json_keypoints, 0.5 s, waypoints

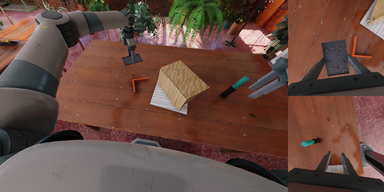R 453 -459 258, 0 0 -100, -93 36 0, 44. L 756 201 141, 0 0 -100, -86 -51 0, 96. Base. Camera 125 9 629, 52 8 -85, 15 -99 0
{"right": {"points": [453.6, -458.6, 378.0, 483.1, -470.3, 257.9, 423.7, -447.2, 258.0]}, "left": {"points": [755.3, 201.5, 260.9, 705.7, 171.9, 140.8, 805.4, 230.8, 141.0]}, "base": [0.0, 0.0, 0.000]}

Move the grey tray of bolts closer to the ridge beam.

{"right": {"points": [452.7, -458.6, 378.1, 482.4, -470.3, 258.1, 423.0, -447.2, 258.1]}, "left": {"points": [755.6, 201.8, 160.2, 710.2, 175.0, 40.1, 801.2, 228.6, 40.2]}, "base": [-0.1, 0.1, 0.000]}
